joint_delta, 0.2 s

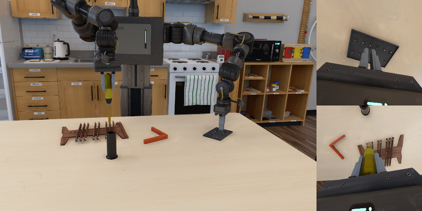R joints 113 4 -119 91 -62 22 -23, 537 -57 260, 0 1 -100, 33 -94 -1, 29. L joints 78 68 -111 103 -59 -11 2, 395 487 39, -1 0 -100, 86 -50 -1, 8. Torso joints 769. Base. Camera 1677 187 503, -96 -2 -27, -3 100 2

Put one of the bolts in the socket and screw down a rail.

R501500501499499502499471 L498501500500504499498501 B500500500
